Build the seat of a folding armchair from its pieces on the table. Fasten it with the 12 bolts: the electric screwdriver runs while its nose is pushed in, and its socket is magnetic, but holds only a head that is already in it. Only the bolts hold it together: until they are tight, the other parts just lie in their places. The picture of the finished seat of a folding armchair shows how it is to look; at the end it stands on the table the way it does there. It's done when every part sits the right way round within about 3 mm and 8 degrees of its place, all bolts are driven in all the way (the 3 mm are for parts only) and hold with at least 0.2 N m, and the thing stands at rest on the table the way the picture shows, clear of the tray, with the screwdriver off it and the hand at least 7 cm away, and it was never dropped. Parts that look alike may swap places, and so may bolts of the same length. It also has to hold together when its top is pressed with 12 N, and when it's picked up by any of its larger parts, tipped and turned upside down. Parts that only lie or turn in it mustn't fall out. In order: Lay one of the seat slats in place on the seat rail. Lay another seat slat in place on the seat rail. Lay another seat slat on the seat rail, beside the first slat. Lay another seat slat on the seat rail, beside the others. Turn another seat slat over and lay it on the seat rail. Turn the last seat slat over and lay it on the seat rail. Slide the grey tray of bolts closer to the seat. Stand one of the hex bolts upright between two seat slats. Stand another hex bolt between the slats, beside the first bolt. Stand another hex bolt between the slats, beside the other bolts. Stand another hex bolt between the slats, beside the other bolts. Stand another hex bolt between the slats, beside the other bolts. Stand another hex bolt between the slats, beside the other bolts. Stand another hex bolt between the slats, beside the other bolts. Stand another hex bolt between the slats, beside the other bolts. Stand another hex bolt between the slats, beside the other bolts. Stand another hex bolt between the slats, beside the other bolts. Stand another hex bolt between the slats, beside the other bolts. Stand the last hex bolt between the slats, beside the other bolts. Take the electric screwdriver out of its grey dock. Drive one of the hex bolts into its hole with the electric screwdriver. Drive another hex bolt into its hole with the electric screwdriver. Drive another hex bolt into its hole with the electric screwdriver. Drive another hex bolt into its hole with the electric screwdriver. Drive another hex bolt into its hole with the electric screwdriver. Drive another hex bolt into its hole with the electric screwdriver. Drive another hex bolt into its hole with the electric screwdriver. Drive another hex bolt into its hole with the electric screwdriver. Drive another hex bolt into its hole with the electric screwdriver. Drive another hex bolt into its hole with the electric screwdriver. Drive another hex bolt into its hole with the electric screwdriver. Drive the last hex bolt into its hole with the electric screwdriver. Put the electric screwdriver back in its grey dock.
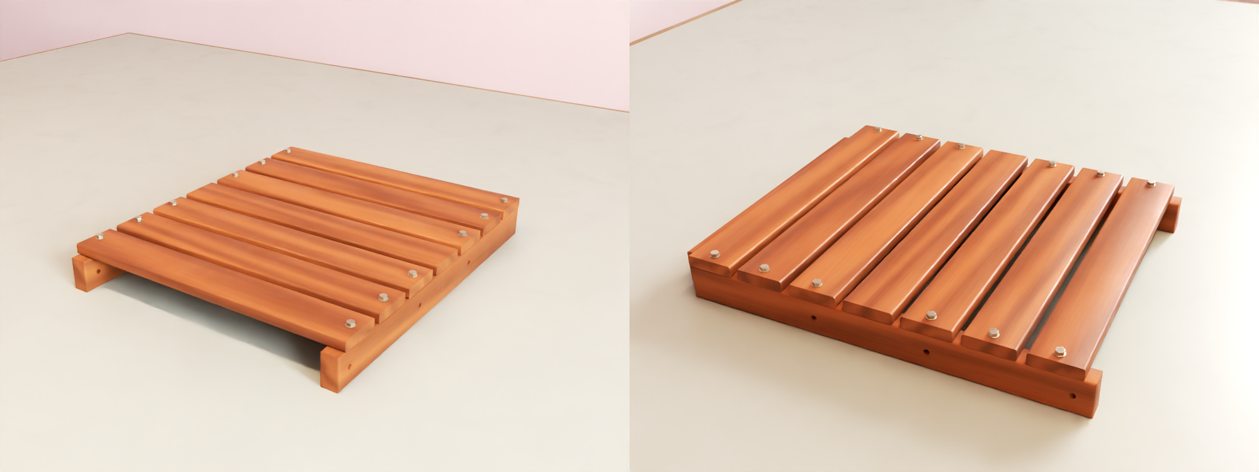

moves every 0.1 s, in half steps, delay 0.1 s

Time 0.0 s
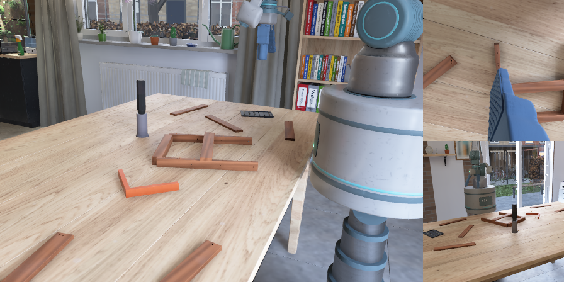C518 R541527548499600500459499409090e588397496

R501498498
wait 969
R503496497
R503486497e500488500
R501468498e498472501
R501454498e497456503
R501450498e497450503
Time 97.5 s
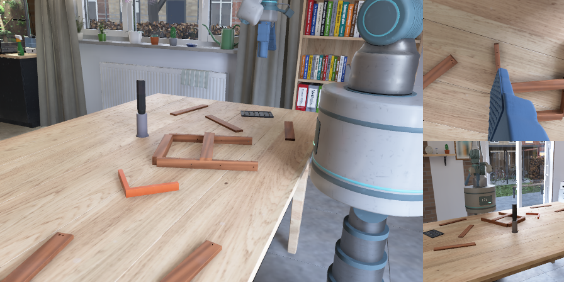C518 R541522548499600500459499409090e588392495

R501452498e497452503
R501460498e496460505
R503478497
R503492497
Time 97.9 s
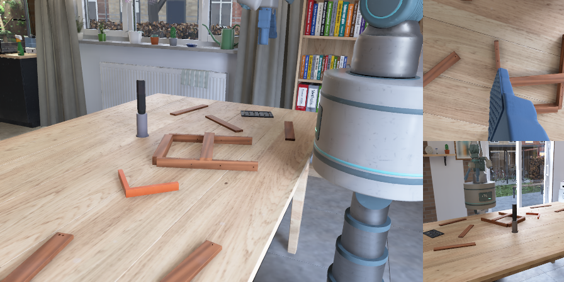C518 R541513548499600500459499409090e588384496

hold
R501496498
hold
hold
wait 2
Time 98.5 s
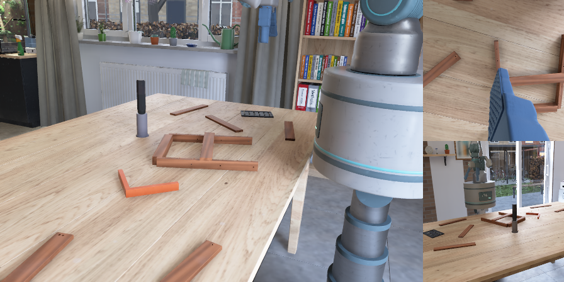C518 R541513548499600500459499409090e588384496

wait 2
B502494500
B505484500
B509472500
B513462500
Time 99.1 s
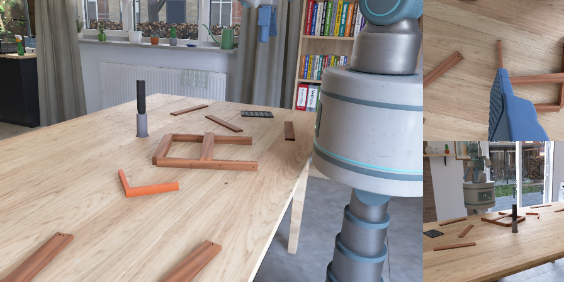C518 R542513554499600500459500409090e589384502

B516453500
B518446500
B519441500
B520439500
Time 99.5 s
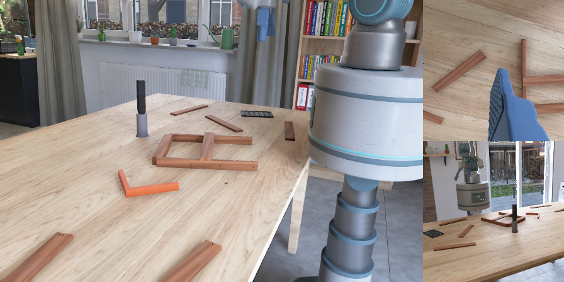C518 R544513578499600500459500409090e591384526

B520439500
B520441500
B518445500
B516452500
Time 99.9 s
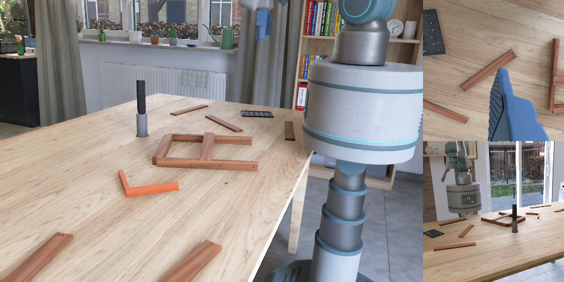C518 R547513606499600499459499409090e593384553

B513461500
B510471500
B506482500
B502492500
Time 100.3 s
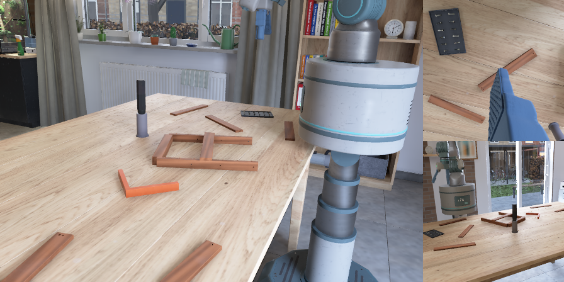C518 R548513619499600499459499409090e594384566

hold
hold
hold
hold
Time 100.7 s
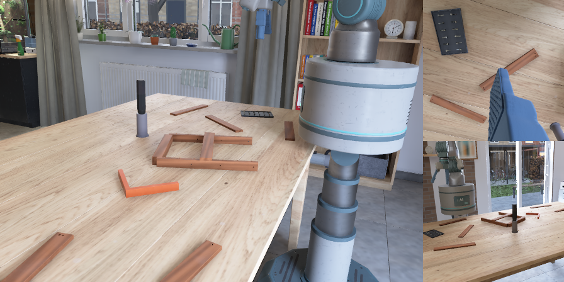C518 R548513619499600500459499409090e595384567

hold
hold
hold
hold
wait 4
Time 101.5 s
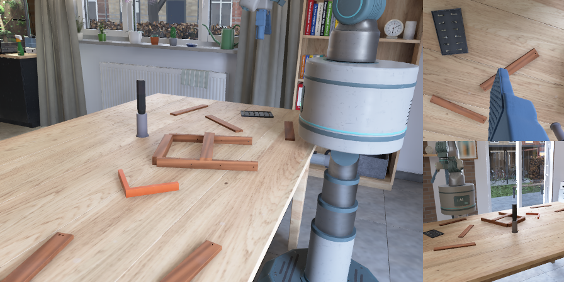C518 R548513619499600500459499409090e595384567

hold
R501500498
R493504502500506500500
R485512508500512500460
R472526519501520502500
R460538526501528502500
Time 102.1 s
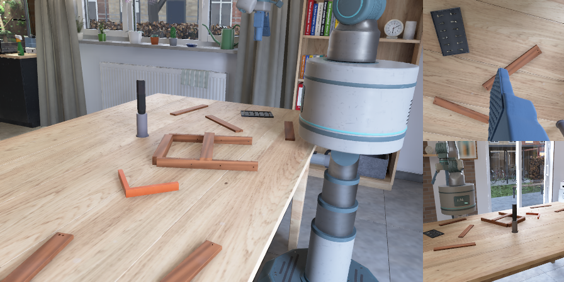C518 R544516622499600500451499413055e591386571

R445546533503536503500
R438552537503540505500
R431558539503544505500
R429562541502548507500
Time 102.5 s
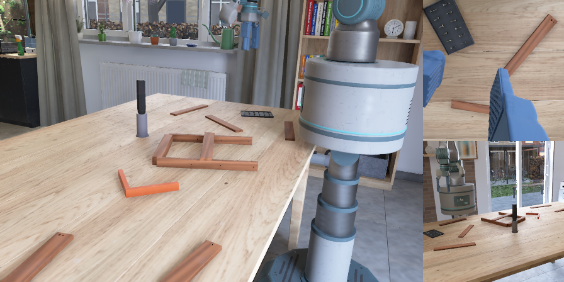C518 R531528630497600501428499431050e578394583

R427564540502550507500
R426564542502550507500
R426564544502550507500
R426564544502548507500
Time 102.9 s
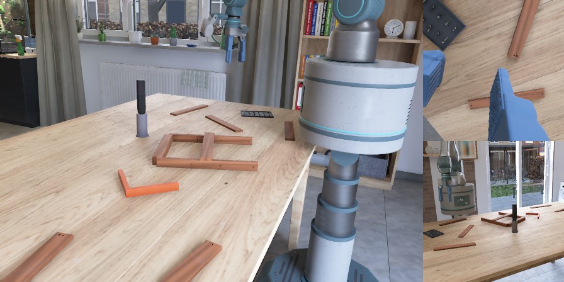C518 R515543640495600503407496463050e564407594

R433560542502546507500
R437556539502546509500
R433554540502546509500
R426558542502548509500
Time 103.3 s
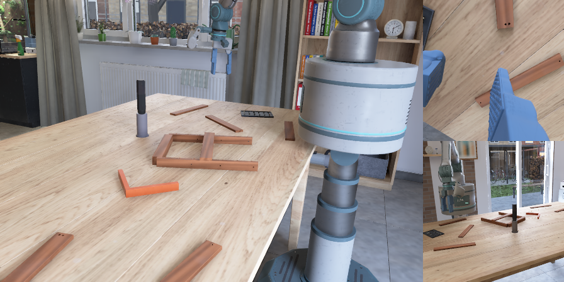C518 R500556649492600505400492497050e553422602

R423562545500550508500
R425562546500548508500
R427564546500548508500
R432564544502546509500
